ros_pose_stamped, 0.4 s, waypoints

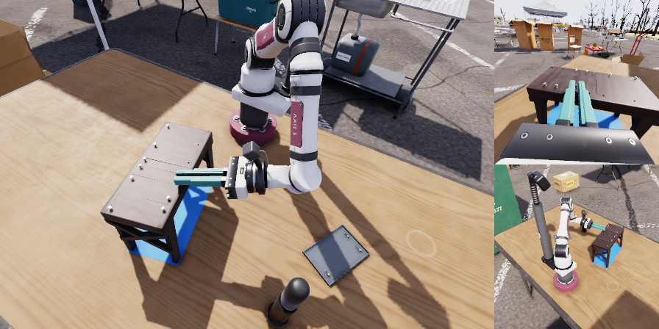R 425 46 206, 42 -89 -16, -91 -42 -2, 6. Camera 645 293 619, -59 -28 -76, -49 87 7
pose: {position: {x: 0.4249, y: 0.0465, z: 0.2060}, orientation: {x: 0.639, y: -0.416, z: 0.550, w: 0.340}}
gripper: {position: 0.0059}

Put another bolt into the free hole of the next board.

pose: {position: {x: 0.4250, y: 0.0460, z: 0.2022}, orientation: {x: 0.640, y: -0.416, z: 0.550, w: 0.339}}
gripper: {position: 0.0032}
